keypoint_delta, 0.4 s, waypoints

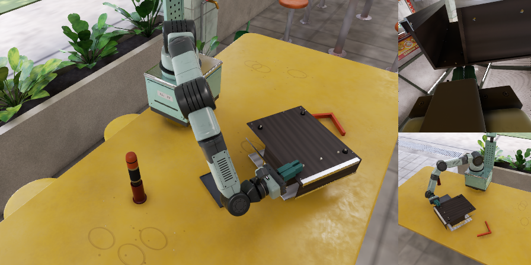R 304 749 649, 88 -20 42, -42 5 90, 6. Camera 911, 0 68 73, 100 0 0

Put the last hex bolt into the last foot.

R500501500506500486494500514
